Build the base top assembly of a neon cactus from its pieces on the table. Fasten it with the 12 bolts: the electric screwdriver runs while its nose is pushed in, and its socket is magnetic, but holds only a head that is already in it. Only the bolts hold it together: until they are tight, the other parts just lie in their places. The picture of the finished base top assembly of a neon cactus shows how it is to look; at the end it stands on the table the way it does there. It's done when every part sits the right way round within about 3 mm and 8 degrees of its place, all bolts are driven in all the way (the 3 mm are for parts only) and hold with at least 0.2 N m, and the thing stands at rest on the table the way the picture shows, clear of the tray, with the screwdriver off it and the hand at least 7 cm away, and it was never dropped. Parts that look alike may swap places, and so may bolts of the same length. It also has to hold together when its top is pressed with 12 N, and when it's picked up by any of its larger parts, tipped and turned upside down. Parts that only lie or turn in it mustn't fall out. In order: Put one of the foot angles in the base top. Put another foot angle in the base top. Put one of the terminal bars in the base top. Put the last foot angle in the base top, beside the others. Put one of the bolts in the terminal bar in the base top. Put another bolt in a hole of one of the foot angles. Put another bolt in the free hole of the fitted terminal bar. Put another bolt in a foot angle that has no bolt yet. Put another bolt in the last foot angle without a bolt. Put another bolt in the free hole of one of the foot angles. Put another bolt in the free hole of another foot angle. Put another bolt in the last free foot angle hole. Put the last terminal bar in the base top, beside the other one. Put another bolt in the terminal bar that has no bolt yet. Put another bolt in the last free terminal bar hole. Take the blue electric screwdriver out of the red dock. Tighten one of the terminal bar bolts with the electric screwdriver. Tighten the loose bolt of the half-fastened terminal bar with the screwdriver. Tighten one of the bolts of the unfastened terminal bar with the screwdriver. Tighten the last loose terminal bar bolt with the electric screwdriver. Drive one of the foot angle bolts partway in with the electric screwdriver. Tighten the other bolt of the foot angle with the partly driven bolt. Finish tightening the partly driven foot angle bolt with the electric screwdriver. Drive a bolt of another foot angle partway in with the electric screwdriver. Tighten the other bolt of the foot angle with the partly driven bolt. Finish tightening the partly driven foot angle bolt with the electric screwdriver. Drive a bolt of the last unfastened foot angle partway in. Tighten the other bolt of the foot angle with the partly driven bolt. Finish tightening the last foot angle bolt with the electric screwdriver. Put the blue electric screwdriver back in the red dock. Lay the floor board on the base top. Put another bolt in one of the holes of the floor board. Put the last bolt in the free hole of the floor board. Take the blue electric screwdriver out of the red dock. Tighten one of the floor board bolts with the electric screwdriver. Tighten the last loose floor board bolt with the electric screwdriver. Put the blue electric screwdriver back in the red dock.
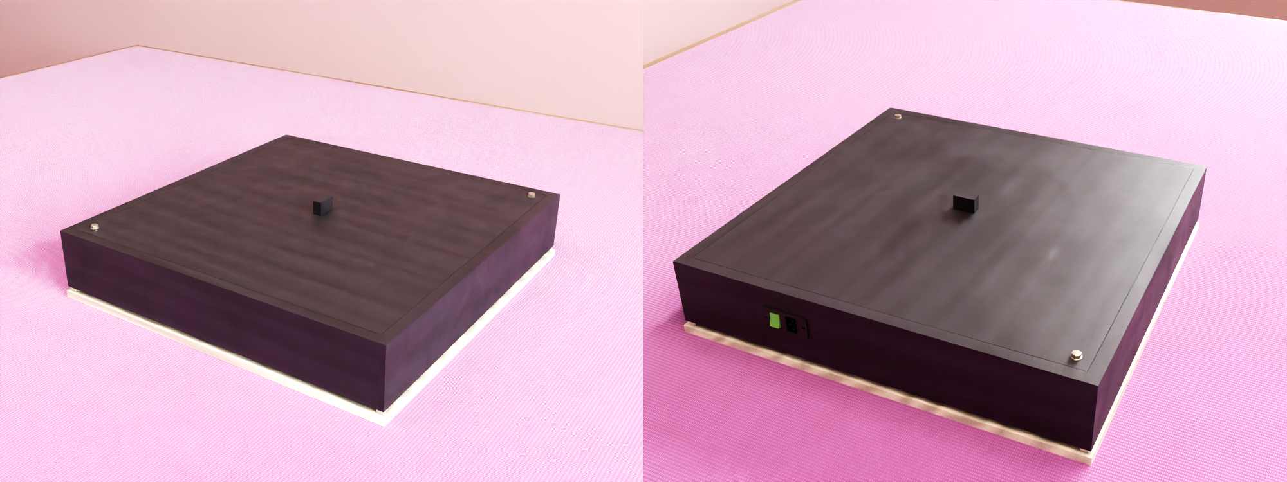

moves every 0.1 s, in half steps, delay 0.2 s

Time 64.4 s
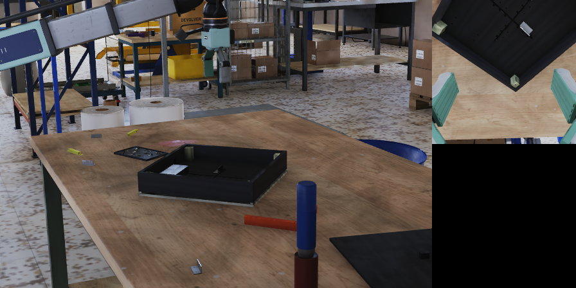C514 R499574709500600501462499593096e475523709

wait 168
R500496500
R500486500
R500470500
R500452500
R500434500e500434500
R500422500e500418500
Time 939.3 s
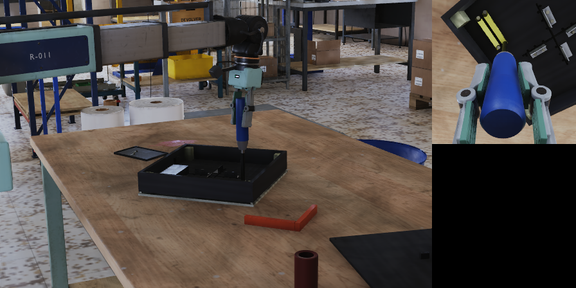C514 R514597695490599492439500580031e501541684

hold
hold
hold
hold
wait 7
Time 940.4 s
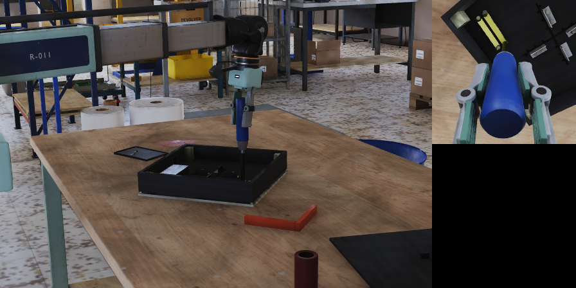C514 R514597695490599492439500580031e501541684

hold
hold
hold
hold
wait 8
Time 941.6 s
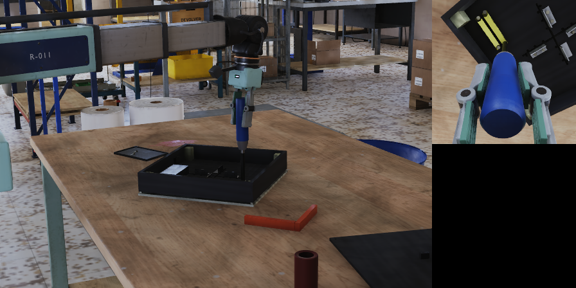C514 R514597695490599492439500580031e501541684

hold
hold
hold
hold
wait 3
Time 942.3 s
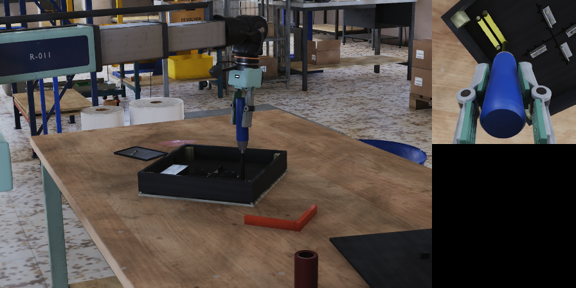C514 R514597695490599492439500580031e501541684

hold
hold
hold
hold
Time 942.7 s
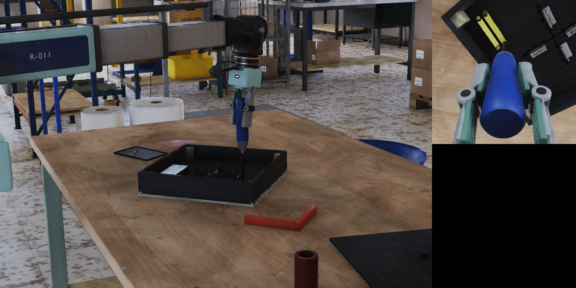C514 R514597695490599492439500580031e501541684

hold
hold
hold
hold
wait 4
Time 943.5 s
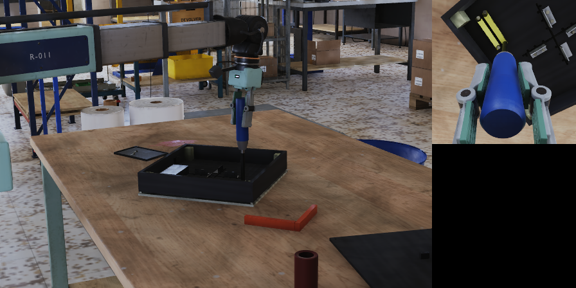C514 R514597695490599492439500580031e501541684

hold
hold
hold
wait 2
R502506501
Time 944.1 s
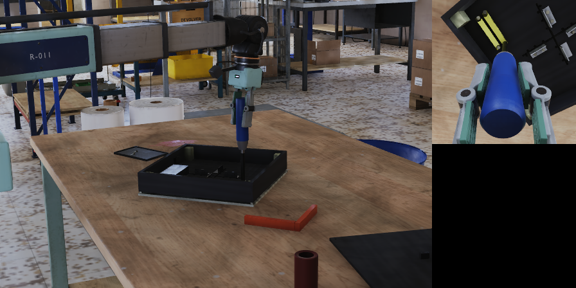C514 R514597695490599492439500580031e501541684

R502500501
R502496501
R502492501
R500488500
R500482500
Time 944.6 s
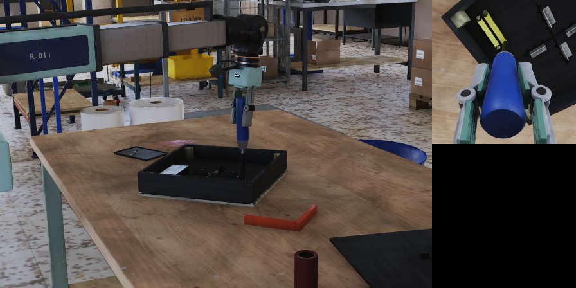C514 R514597695490599492439500580031e501541685

R500476500
R498472496
R494476490
R489480478
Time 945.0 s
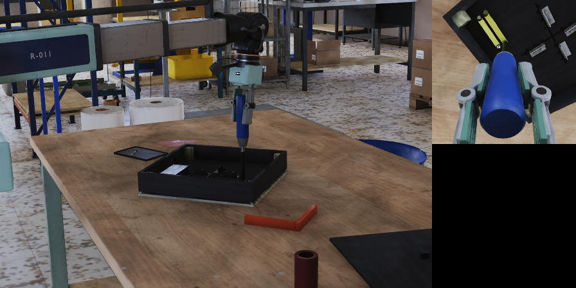C514 R514595695490599492439500580031e501539685

R479482460
R471486447
R461490434
R460496429
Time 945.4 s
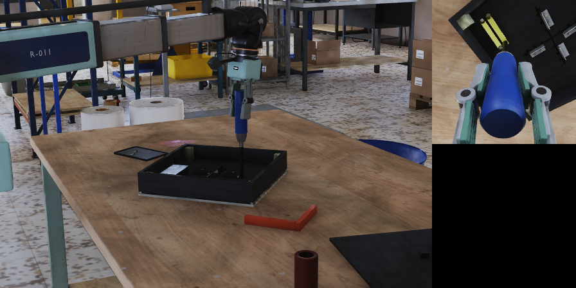C514 R513592693490599492439500580031e500536682

R465502436
R471508449
R482510467
R489512480
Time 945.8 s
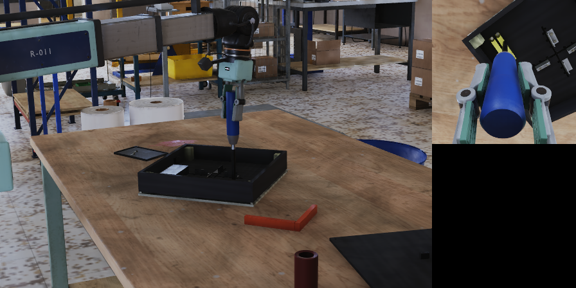C514 R507591683490599492439500580031e494536672

R494510490
R498508495
hold
hold
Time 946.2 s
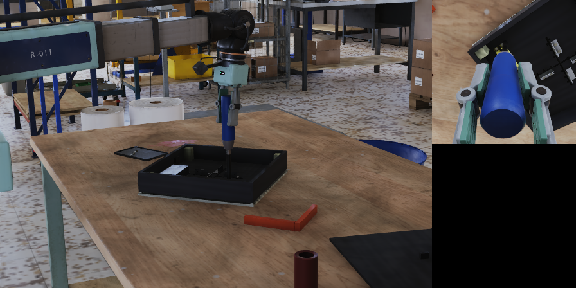C514 R505593679490599492439500580031e491537668

R500500500
hold
hold
hold
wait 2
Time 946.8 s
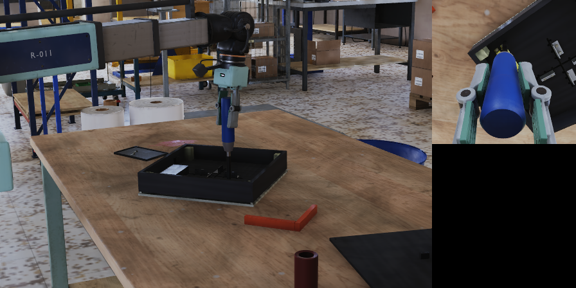C514 R505594678490599492439500580031e491538668

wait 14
R498500499
R498502499
R498504499
R498506499
R500506500
R500506500
R500506500
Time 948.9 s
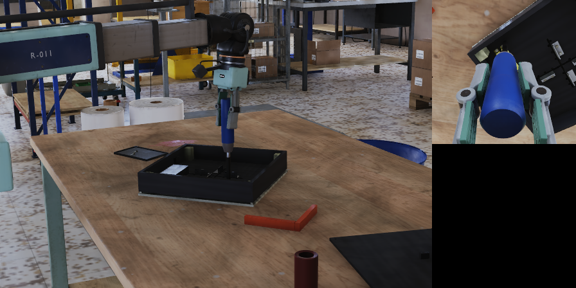C514 R505594678490599492439500580031e491539668

hold
hold
hold
hold
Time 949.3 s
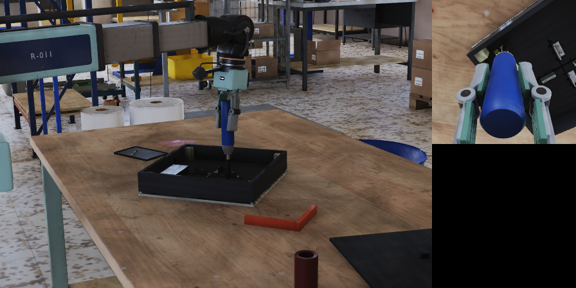C514 R505596678490599492439500580031e491540668

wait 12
R502498501
R504498500
hold
R504498500
R504498500
hold
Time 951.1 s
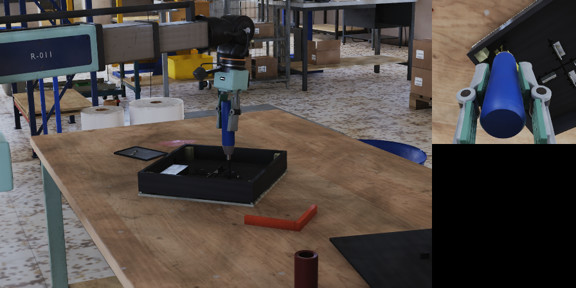C514 R505596678490599492439500580031e491540668

R504498500
hold
hold
hold
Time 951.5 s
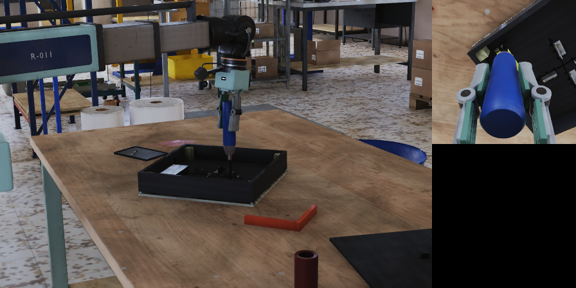C514 R506596678490599492439500580031e492540668

hold
hold
hold
hold
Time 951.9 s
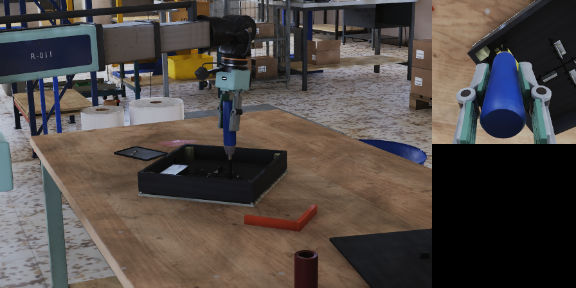C514 R506596678489599492439500580031e492540668

hold
hold
hold
hold
hold
